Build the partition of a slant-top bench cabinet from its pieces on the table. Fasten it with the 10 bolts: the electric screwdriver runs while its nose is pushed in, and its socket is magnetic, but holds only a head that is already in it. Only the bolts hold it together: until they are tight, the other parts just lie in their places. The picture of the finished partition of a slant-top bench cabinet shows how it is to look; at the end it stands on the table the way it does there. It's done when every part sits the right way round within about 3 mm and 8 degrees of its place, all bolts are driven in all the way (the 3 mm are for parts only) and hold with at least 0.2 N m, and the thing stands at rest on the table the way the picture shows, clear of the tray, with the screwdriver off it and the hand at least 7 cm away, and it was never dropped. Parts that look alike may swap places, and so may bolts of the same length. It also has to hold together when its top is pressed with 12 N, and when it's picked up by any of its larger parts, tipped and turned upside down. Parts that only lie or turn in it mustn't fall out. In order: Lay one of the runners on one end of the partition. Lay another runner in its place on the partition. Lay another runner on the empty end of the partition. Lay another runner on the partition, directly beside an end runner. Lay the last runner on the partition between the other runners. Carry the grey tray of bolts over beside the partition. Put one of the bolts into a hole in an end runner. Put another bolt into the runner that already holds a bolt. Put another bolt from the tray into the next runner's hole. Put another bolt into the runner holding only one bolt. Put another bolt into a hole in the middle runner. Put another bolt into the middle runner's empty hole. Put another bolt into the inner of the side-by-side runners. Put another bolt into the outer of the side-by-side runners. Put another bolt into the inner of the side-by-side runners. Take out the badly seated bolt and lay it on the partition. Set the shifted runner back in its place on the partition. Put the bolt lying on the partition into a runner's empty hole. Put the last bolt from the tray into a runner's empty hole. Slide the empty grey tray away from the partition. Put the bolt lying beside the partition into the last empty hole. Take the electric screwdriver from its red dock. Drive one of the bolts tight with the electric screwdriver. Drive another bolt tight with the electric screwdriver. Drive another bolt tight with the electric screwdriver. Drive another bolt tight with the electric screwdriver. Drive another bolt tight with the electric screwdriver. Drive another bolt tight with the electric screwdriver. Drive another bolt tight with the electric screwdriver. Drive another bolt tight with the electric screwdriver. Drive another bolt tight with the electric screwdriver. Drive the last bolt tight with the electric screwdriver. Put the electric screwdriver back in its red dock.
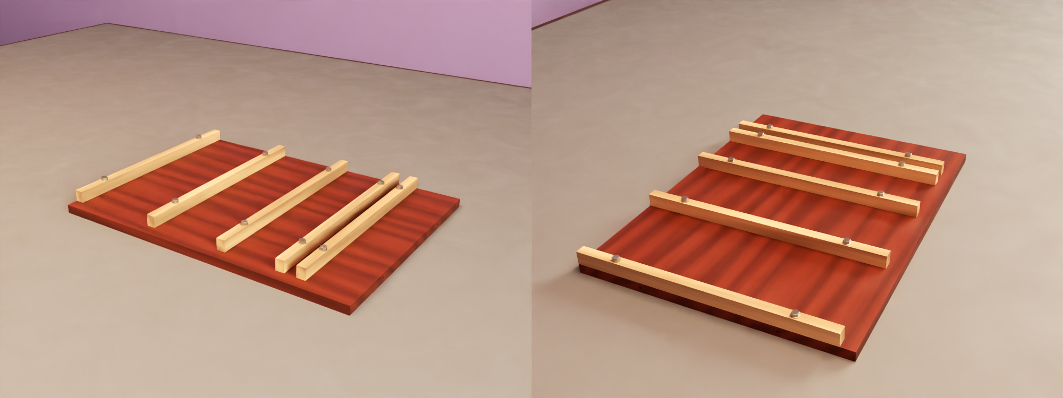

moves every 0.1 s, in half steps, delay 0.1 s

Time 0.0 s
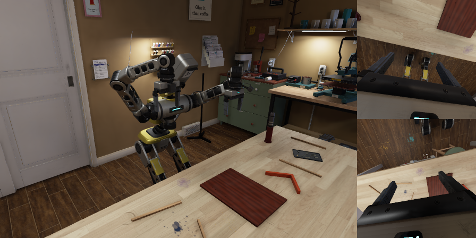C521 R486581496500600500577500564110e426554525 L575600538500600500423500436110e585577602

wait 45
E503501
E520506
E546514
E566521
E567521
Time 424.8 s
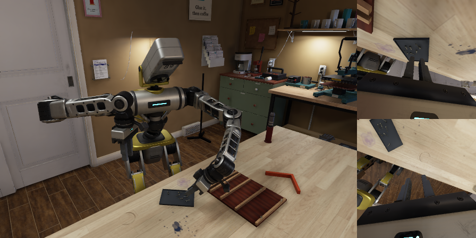C521 R452608431500600500473500404027e382566444 L510656441442577527458499409013e563592492

hold
hold
hold
hold
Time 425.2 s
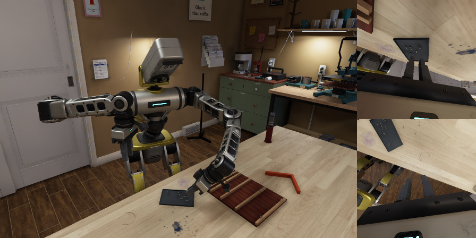C521 R452608431500600500473500404027e382566444 L510656441442577527458499409013e563592492

hold
hold
hold
hold
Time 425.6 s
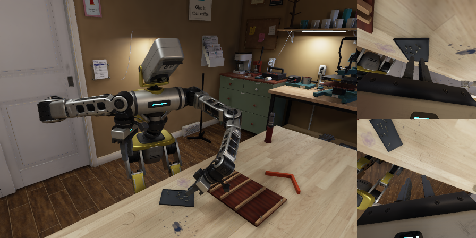C521 R452608431500600500473500404027e382566444 L510656441442577527458499409013e563592492

hold
hold
hold
hold
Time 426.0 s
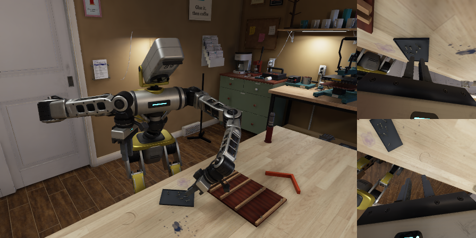C521 R452608431500600500473500404027e382566444 L510656441442577527458499409013e563592492

L496504502500498500500
L493510505500496500503
L487518506500492500500
L484524507500490500497
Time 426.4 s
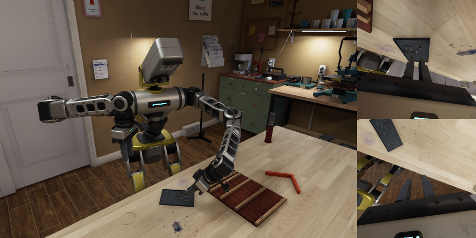C521 R452608431500600500473500404027e382566444 L509657442441577526459499409014e563593492

L482528508500488500500
L480528507500488500500
L481524505500492500500
L483520506500494500500
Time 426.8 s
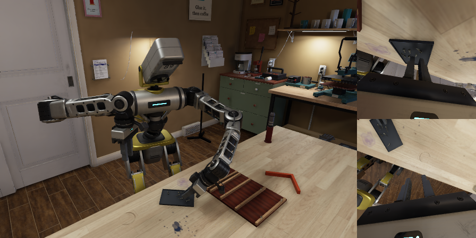C521 R452608431500600500473500404027e382566444 L505662443439577521467500406011e565595494

L488516505
L494510503500500500503e495498497
L495504501
L496502502500500500500
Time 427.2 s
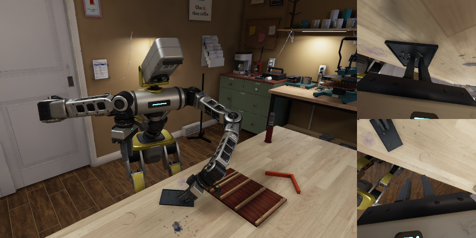C521 R452608431500600500473500404027e382566444 L503666444439577519469500405012e564596494

L499502502500500500496
hold
hold
L500500500500500500490
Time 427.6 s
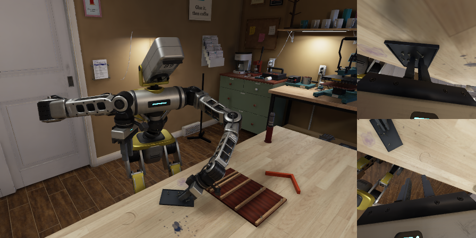C521 R452608431500600500473500404027e382566444 L502666444439577519469500405010e564596494

hold
hold
hold
hold
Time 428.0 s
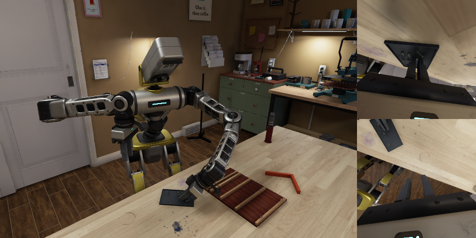C521 R452608431500600500473500404027e382566444 L502666444439577519469500405006e564596494

hold
hold
hold
hold
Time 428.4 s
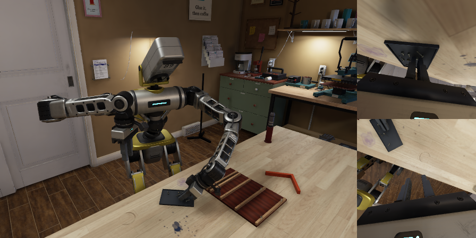C521 R452608431500600500473500404027e382566444 L502666444439577519469500405006e564596494

hold
hold
hold
hold
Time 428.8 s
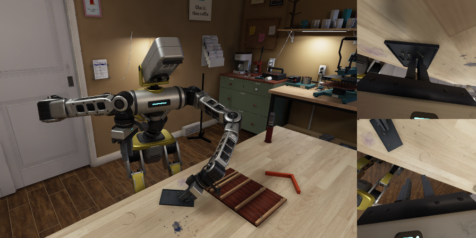C521 R452608431500600500473500404027e382566444 L502666444439577519469500405006e564596494

hold
hold
hold
hold
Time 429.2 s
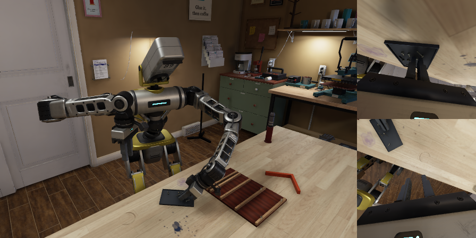C521 R452608431500600500473500404027e382566444 L502666444439577519469500405006e564596494

hold
hold
hold
hold
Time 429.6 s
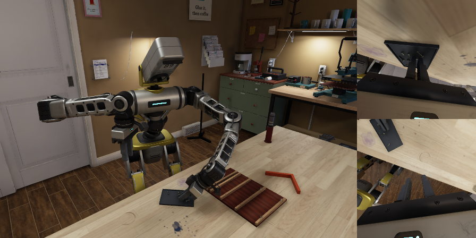C521 R452608431500600500473500404027e382566444 L502666444439577519469500405006e564596494

hold
L500496500
L500488500
L503478499
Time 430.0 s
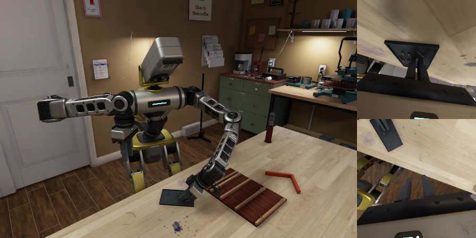C521 R452608431500600500473500404027e382566444 L502666444439577520469500405006e564596494

L505468499498500496500
L520464498493502489500
L539464492485504478500
L562472489474504465500
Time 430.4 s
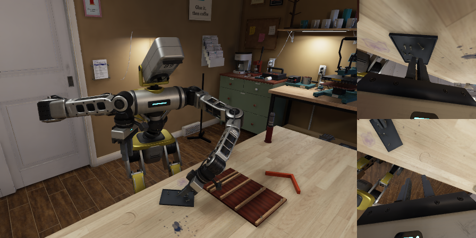C521 R452608431500600500473500404027e382566444 L504660444442580518469498405006e566591495

L582482485467506453500
L596490481465510445500
L600492479465512441500e503424511
L602492478466510439500
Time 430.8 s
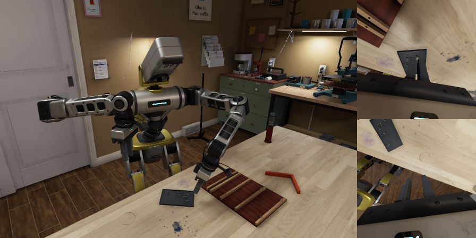C521 R452608431500600500473500404027e382566444 L521655441472596499461488408006e572576498

L601490480468510435500
L602490482471512435500e498472503
L601490480473510434500e509510505
L597496479476508438500e512532502
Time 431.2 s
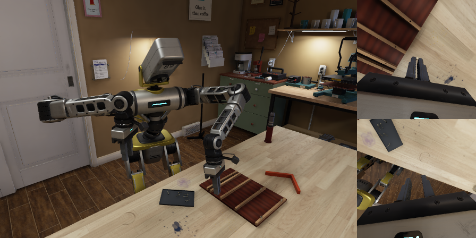C521 R452608431500600500473500404027e382566444 L543653437517596476448488416006e571564500

L583502483481506445500e511542501
L562510489484504459500
L540522495492502474500e500532496
L522522499496502486500
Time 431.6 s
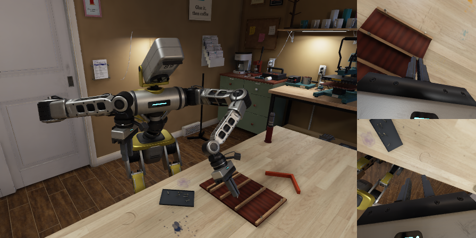C521 R452608431500600500473500404027e382566444 L561654433550577461441498420006e573571500

L509518501499500495500
L502510501
hold
L500502500
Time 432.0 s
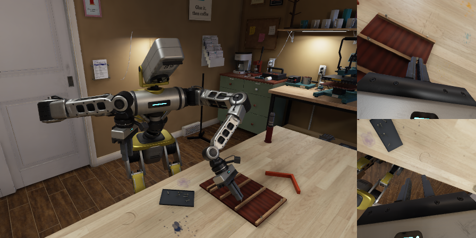C521 R452608431500600500473500404027e382566444 L564657433555573459440500420006e572575500

hold
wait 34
L500502500499500502500
L498504499496500502500
L498506499495500504500
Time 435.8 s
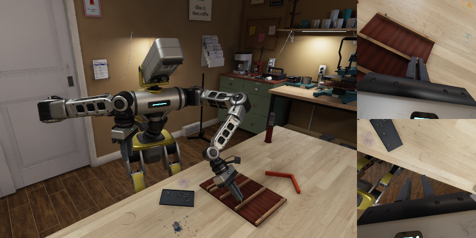C521 R452608431500600500473500404027e382566444 L564658433554573458440498420006e573576500

L500510500494500506500
L502512501495500504500
L500510500496500502500
L500508500
